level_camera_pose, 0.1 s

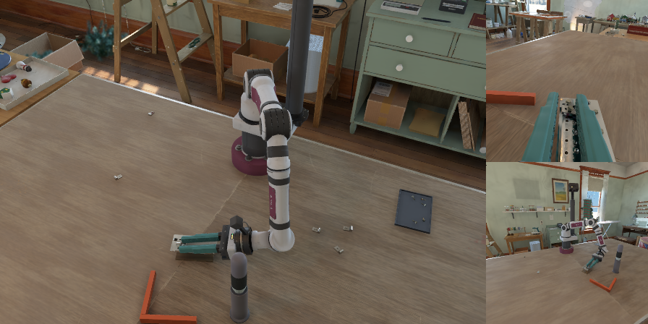R -154 894 686, -98 18 8, 8 1 100, 20. Camera 1718, -1 67 75, 100 1 0
R461723421402518508508501600020

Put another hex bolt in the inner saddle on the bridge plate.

R461724422402519508509500600021
